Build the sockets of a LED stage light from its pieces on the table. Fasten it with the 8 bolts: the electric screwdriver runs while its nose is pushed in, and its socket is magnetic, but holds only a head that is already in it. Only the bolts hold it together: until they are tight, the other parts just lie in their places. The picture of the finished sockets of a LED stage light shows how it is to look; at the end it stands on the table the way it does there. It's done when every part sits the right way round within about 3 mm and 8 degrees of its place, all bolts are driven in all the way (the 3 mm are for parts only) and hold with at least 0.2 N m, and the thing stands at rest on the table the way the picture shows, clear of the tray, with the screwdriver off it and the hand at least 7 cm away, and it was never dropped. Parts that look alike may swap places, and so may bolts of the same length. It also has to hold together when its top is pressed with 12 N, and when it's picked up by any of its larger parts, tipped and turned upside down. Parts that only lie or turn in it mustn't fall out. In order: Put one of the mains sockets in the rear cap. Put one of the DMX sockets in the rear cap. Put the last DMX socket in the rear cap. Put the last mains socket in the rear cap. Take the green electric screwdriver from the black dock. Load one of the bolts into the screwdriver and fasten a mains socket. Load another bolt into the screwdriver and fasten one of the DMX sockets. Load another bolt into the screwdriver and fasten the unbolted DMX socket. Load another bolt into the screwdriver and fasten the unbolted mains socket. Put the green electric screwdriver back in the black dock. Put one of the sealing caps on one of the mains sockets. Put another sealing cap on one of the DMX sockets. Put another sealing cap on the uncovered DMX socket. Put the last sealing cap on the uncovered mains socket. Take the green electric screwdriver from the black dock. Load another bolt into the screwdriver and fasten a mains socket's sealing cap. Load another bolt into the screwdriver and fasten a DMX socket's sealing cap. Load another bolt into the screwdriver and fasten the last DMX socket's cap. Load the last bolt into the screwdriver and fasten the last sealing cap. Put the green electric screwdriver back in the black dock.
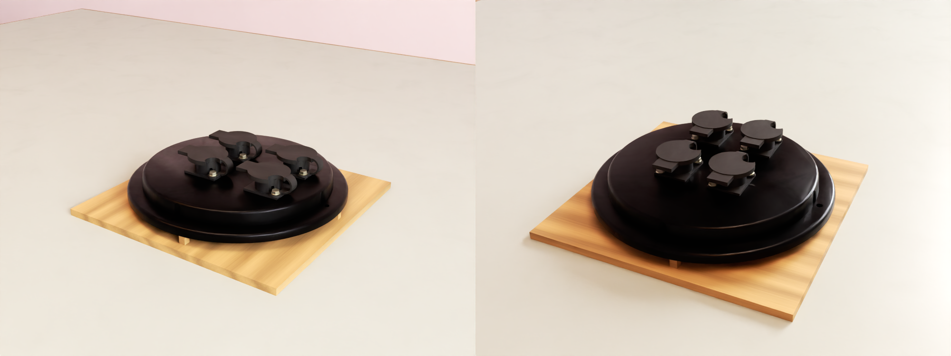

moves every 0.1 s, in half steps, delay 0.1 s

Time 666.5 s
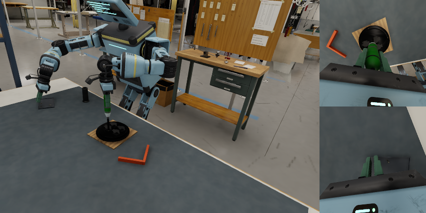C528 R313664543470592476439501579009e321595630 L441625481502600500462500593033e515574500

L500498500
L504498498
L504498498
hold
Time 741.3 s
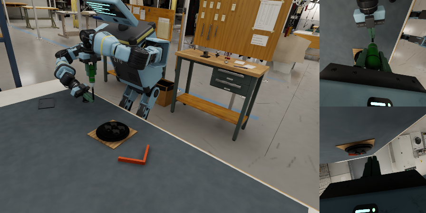C528 R408649531581548466539499592001e332609619 L408605531501600500567500574033e477566502

L501498499500448500500e506490500
R500496500 L501500499500442500500
L500498497499442499500
L499498499499442499500
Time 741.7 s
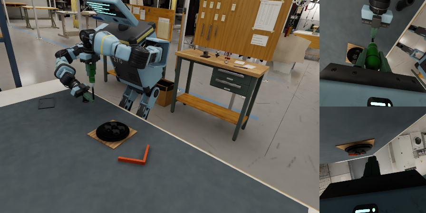C528 R408649531581548466539499592000e332609619 L408605530501600501535499594033e478565502

L499498499499440499500e503488500
L501498499499440499500
L501500499500442500500
L500498497500442500500
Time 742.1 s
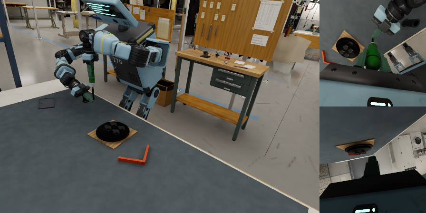C528 R408648531581548466539499592000e331610618 L408605530501600500490500600033e478563502

L499502499500450500500
L499500501500474500500
L499500501499494501500
L500500500
